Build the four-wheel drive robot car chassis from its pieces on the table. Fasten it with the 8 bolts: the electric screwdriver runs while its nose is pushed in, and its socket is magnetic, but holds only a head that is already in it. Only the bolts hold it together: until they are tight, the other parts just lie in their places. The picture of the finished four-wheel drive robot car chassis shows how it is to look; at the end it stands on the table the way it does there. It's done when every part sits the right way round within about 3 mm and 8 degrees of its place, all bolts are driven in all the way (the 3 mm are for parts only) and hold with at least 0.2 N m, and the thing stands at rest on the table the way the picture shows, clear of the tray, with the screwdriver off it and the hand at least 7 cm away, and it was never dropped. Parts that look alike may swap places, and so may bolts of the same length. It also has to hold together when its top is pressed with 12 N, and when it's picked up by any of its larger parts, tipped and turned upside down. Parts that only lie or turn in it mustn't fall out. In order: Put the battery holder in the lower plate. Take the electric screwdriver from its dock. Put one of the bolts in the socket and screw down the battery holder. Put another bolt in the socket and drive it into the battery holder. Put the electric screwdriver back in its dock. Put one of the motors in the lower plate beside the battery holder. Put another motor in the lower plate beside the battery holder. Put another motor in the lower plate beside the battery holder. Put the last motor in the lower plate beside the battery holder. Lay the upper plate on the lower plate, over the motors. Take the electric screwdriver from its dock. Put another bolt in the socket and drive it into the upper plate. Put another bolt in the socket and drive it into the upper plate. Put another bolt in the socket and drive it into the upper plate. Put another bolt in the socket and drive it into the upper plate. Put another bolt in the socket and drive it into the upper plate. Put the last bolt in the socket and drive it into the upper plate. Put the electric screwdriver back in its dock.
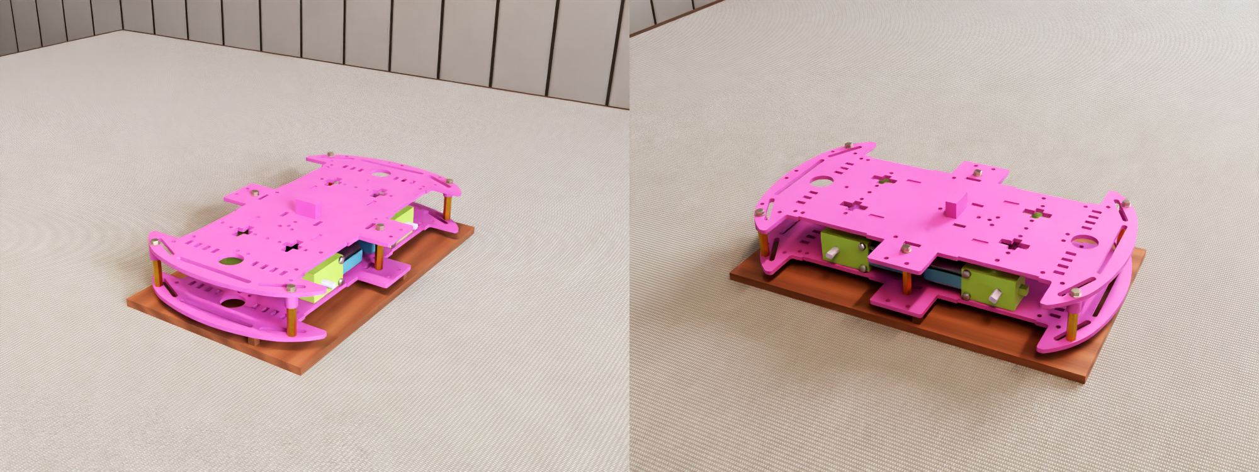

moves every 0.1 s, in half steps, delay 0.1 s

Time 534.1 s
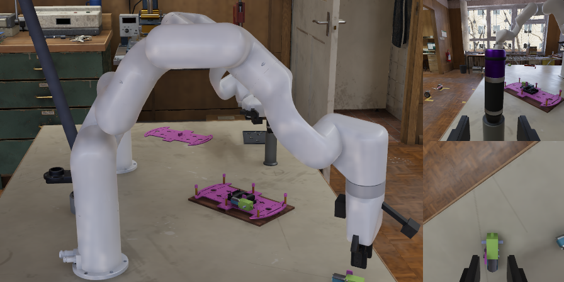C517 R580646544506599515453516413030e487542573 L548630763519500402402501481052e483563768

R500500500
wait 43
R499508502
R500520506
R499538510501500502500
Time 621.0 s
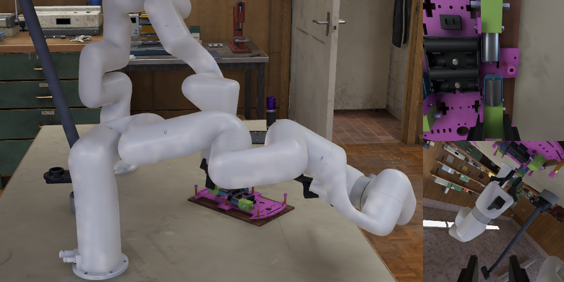C517 R557623618424488563442557441034e514594565 L504651664488599494434488426018e445529721

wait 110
L500502500
L499508502
L499514504498502499500
L499514504
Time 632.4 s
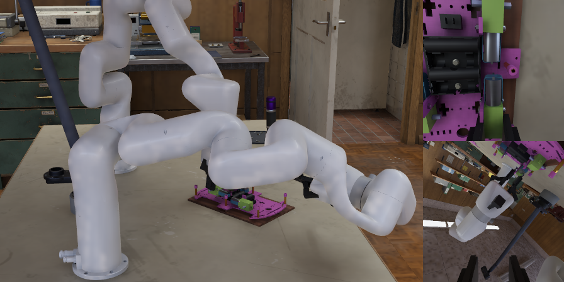C517 R557623618424488563442557441034e514594565 L504654665488599494434487426018e446530721

L499510502
L498506499
L498506499
L500506500
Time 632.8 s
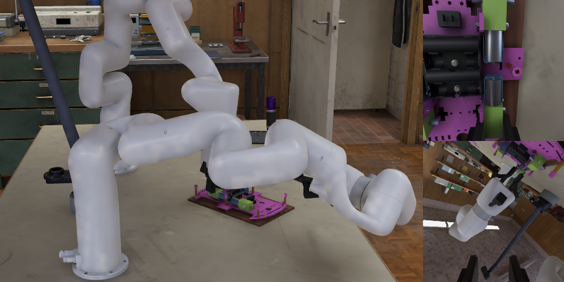C517 R557623618424488563442557441034e514594565 L505654665489599493434488426018e446530721

hold
L499506502
L502506501
hold
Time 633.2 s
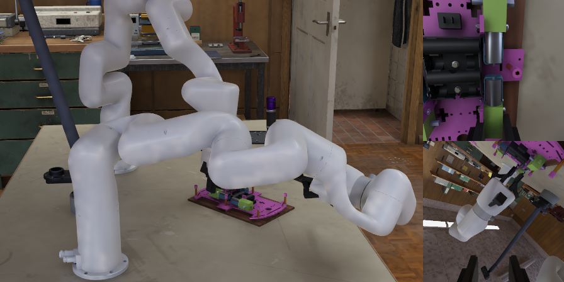C517 R557623617424488563442557441034e514594565 L505654665489599493433487426018e447530721

hold
L501504502
hold
hold
L503504503
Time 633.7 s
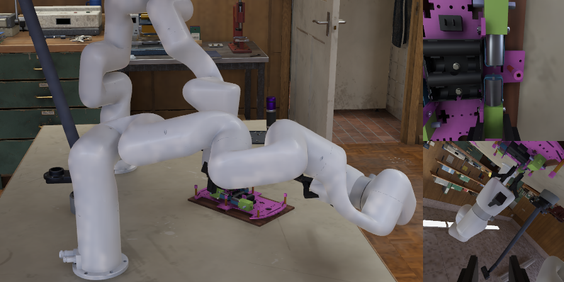C517 R557623617424488563442557441034e514594565 L505654665488599493433487427018e447530720

L504504501
L502506501502498499500
L500502500504500491500
L498504499506500487500
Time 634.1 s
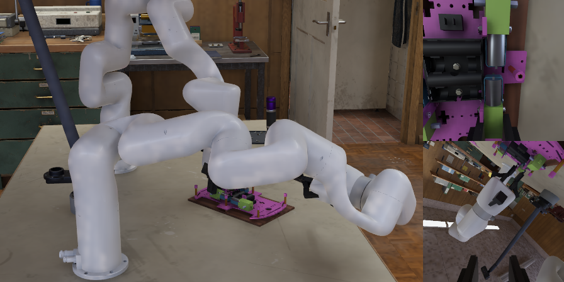C517 R557623618424488563442557441034e514594565 L505655665491599495433491426018e447530720

L496504499506500485500
L496504499506500485500
hold
hold
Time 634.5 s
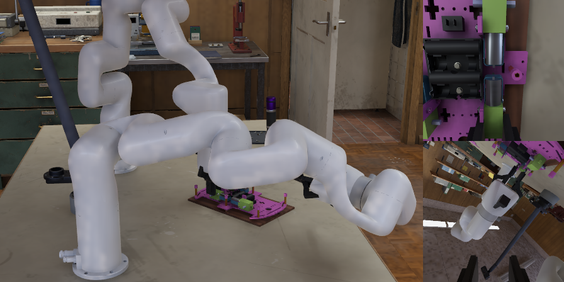C517 R557623618424488563442557441034e514594565 L505656664501600499433500426018e445530720

hold
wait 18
L498500499500500500514
L498500499500500500510
hold
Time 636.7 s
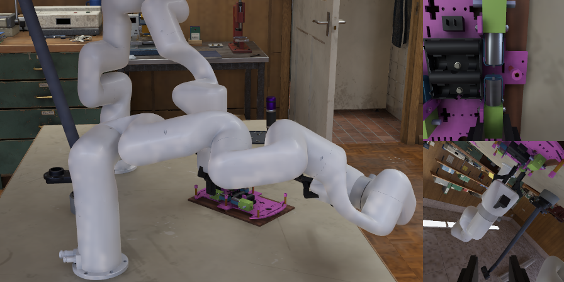C517 R557623618424488563442557441034e514594565 L504656664501600499433500426018e445530720

L500500500
hold
hold
L502496501
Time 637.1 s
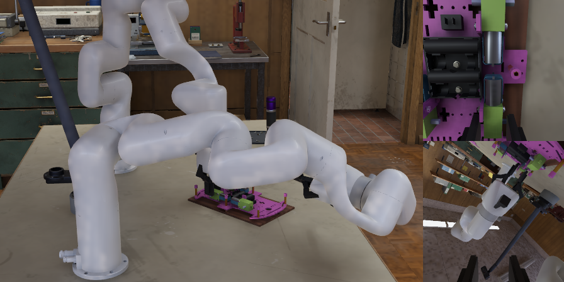C517 R557623618424488563442557441034e514594565 L504656664501600499433500426028e445530720

L502490501
L502478499
L500462500
L498452499
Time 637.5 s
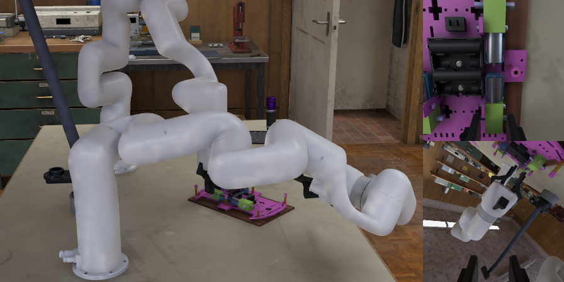C517 R557623618424488563442557441034e514594565 L505652664501600499433500426028e442528723

L500454500
L500462500
L500478500
L501486498
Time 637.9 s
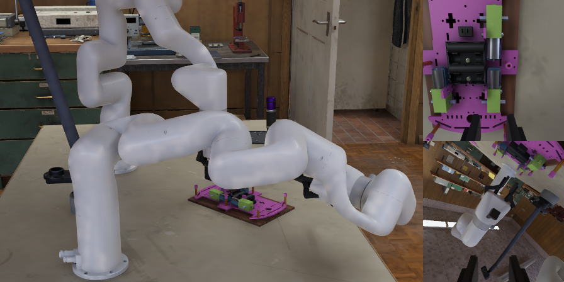C517 R557623617424488563442557441034e514594565 L504643665501600499433500426028e438527726

hold
hold
hold
hold
hold
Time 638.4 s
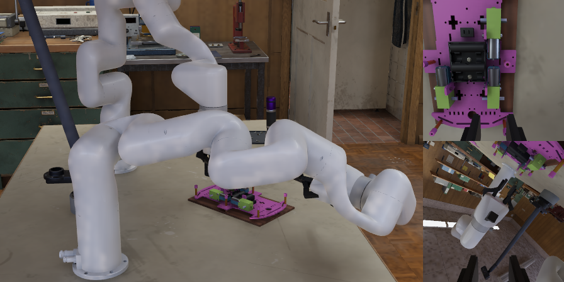C517 R557623618424488563442557441034e514594565 L504642664501600499433500426028e438527726

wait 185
R500500500500500500505
R496500491499500498500
R492500477493500496500
R487500455486500492500
R478500436478500488497
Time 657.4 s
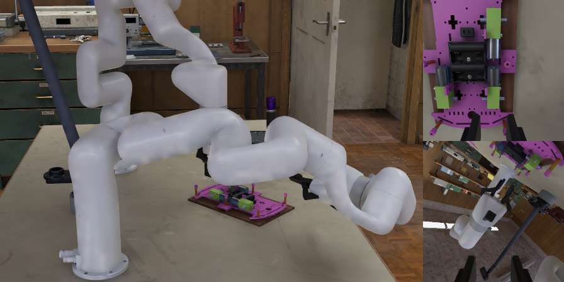C517 R555624612423494564444555438039e513588564 L504642664501600499433500426028e438527726

R472498418473500485500
R471496407472500482500
R470498409472502482500
R468498409472502482500
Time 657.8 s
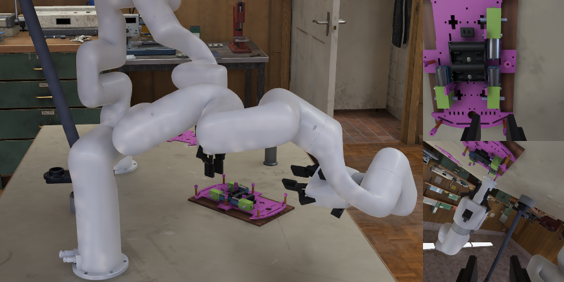C517 R548623593425516564449548428036e506569559 L504642664501600499433500426028e438527726

R472500410472502482500
R474502408470502482500
R481500408470502482500
R483502407470504482500
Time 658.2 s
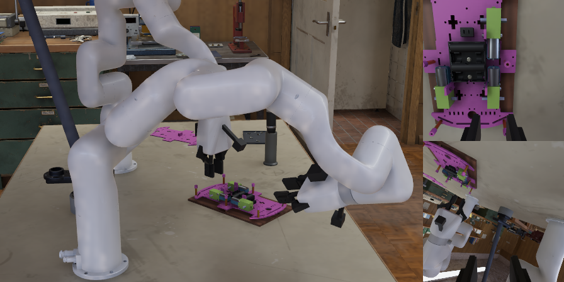C517 R543623576429537561453539421036e498555558 L504642664501600499433500426028e438527726

R487506408472504482500
R488506406472504482500
R490508406470506482500
R492510403470508480500
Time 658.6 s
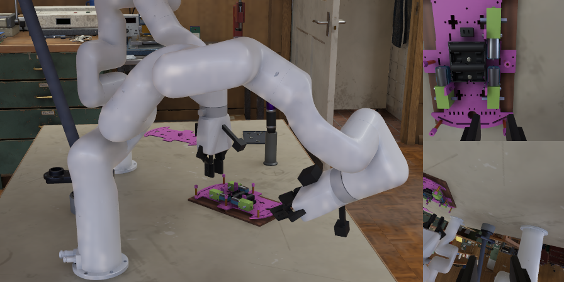C517 R540625555438558553454528416036e490547557 L504642664501600499433500426028e438527726

R497510402470508480500
R501512401472506480500
R507510403473506478500
R510510406472508480500
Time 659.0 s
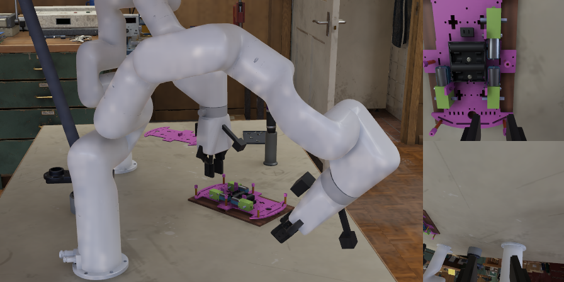C517 R540627531453578541451515414036e485543555 L504642664501600499433500426028e438527726

R519510406473510478500
R523514411475510479500
R527518412475510479500
R536522412475510479500
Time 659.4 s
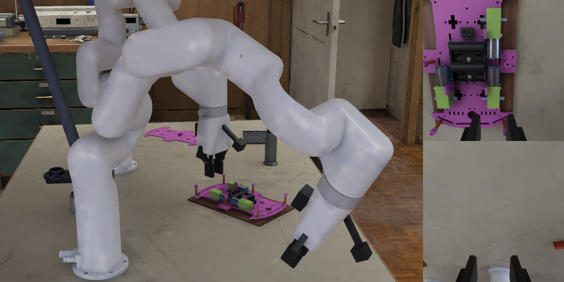C517 R543630512467590529447507416036e483542553 L504642664501600499433500426028e438527726

R536524410476510479500
R536522412479510478500
R539520409478510475500
R540522411477510477500e515516490
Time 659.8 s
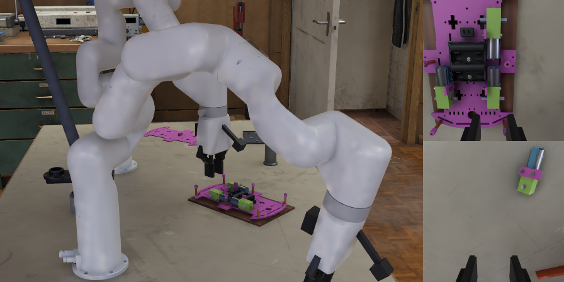C517 R551634492483597515441502419036e484545550 L504642664501600499433500426028e438527726

R538522411479512478500
R538522419481510476500
R530530433484508481500
R523544459489506487500
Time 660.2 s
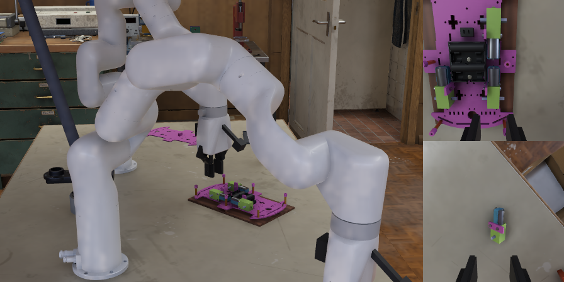C517 R559638473500600500435500424036e488549546 L504642664501600499433500426028e438527726

R515542483
R508532494
R506518500499500498500
hold
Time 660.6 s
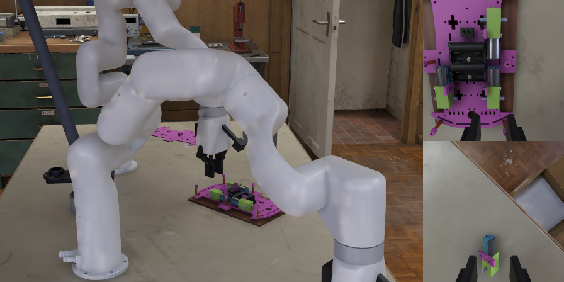C517 R561646469504600497434500425036e490552544 L504642664501600499433500426028e438527726

hold
hold
hold
hold
hold
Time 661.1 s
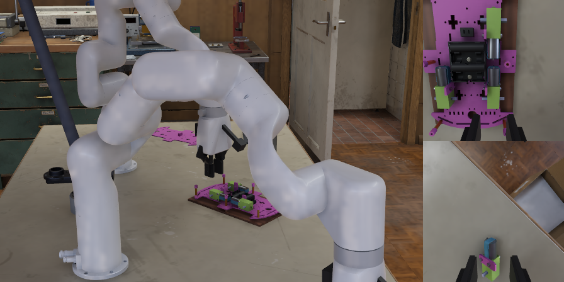C517 R561647469504600497434500425036e490552544 L504642664501600499433500426028e438527726

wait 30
R499508502
R501520504
R502538507
R504548507500498500500
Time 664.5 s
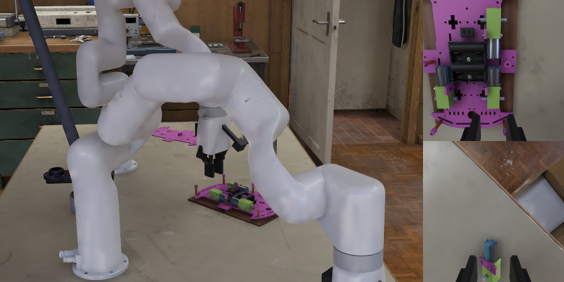C517 R562651470504600497434500425036e491553544 L504642664501600499433500426028e438527726

R503546503
R500538500
R501526498
R500520500
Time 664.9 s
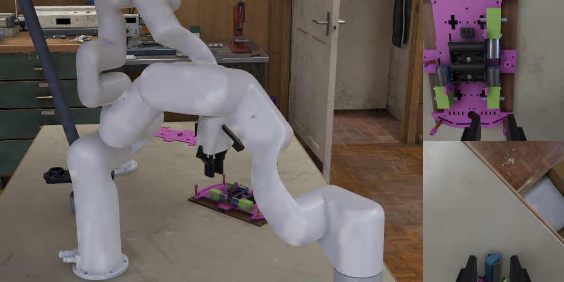C517 R562660470504600497434500425036e493557543 L504642664501600499433500426028e438527726

R500510500
hold
hold
R500500500500500500473
hold
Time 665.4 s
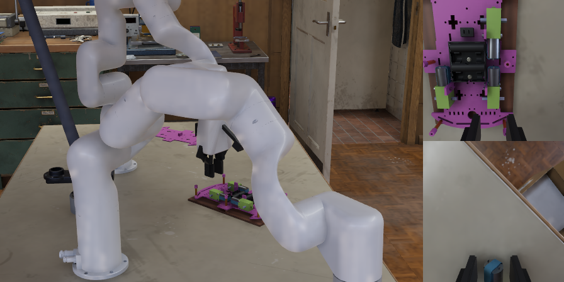C517 R562661470504600497434500425036e493557543 L504642664501600499433500426028e438527726

hold
hold
hold
hold
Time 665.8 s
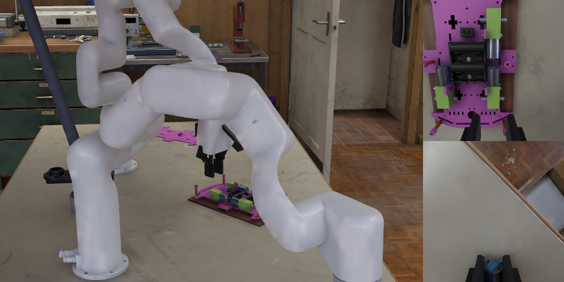C517 R562661470504600497434500425019e493557543 L504642664501600499433500426028e438527726

hold
hold
hold
hold
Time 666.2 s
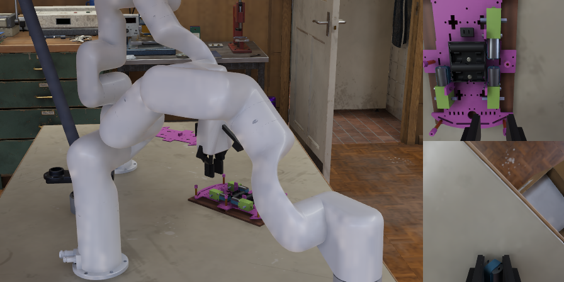C517 R562661470504600497434500425019e493557543 L504642664501600499433500426028e438527726

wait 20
R500496500
R502484501
R501468502
R498448514
R491444533
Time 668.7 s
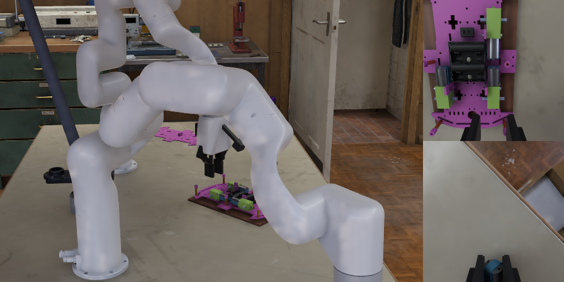C517 R562655471504600497434500425019e491554545 L504642664501600499433500426028e438527726

R490458563
R486482583
R486502583
R487518565
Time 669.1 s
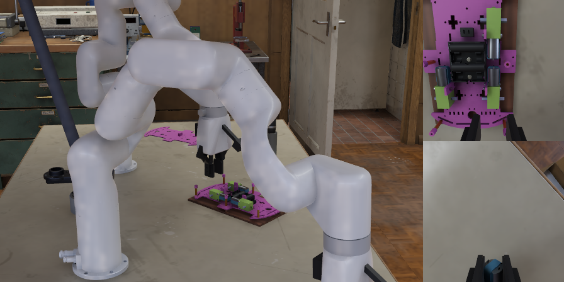C517 R559649487504600497434500425019e485544554 L504642664501600499433500426028e438527726

R493538535502500501500
R498548514
R498540499
R500526500
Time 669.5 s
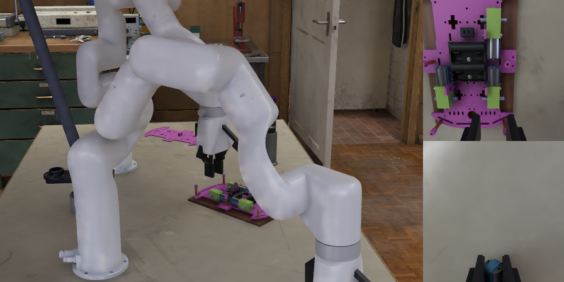C517 R558658492504600497434501425019e487545554 L504642664501600499433500426028e438527726

R502518501
R499514502
hold
hold
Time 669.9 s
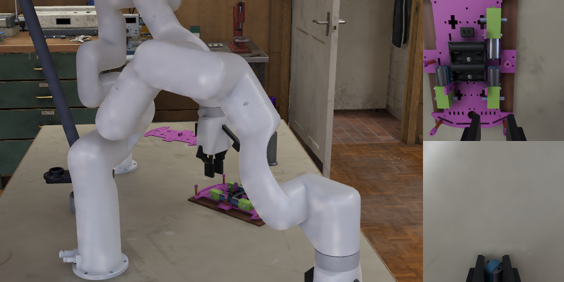C517 R558661492504600497434501425019e488546554 L504642664501600499433500426028e438527726

hold
R500500500
hold
hold
R500500500500500500515
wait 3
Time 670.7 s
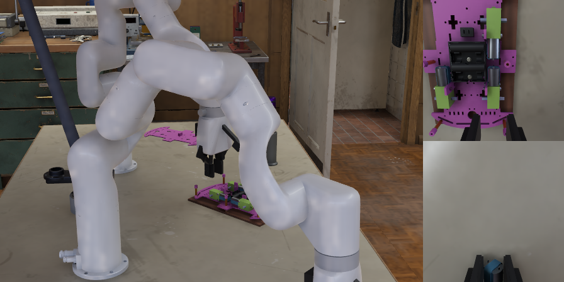C517 R558661492504600497434501425035e488546554 L504642664501600499433500426028e438527726

hold
hold
hold
R500496500
R498488499
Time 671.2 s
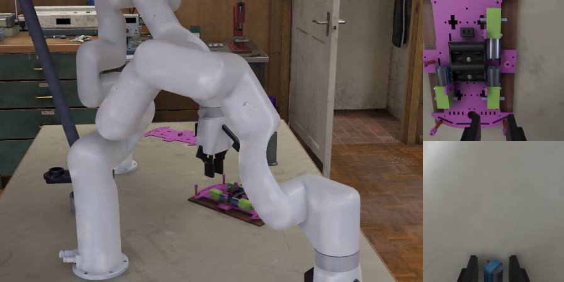C517 R558661492504600497434501425034e488546554 L504642664501600499433500426028e438527726

R498470501
R499456502
R501452502
R498456499
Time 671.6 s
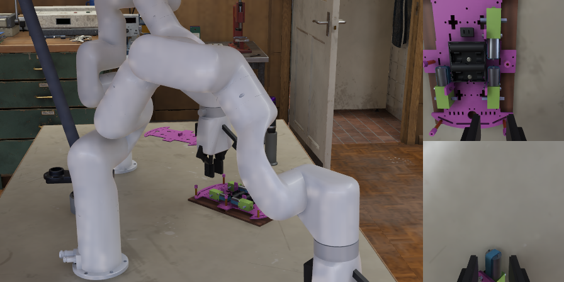C517 R558654492504600497434501425034e484543555 L504642664501600499433500426028e438527726

R498468499
R499478498
R498492501
hold
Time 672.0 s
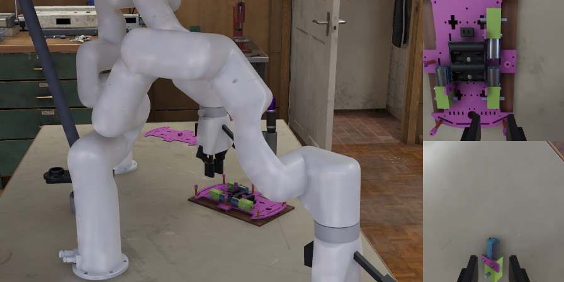C517 R557647492504600497434501425034e482541556 L504642664501600499433500426028e438527726

hold
hold
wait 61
R500500500500500500505
R503500497505500505500
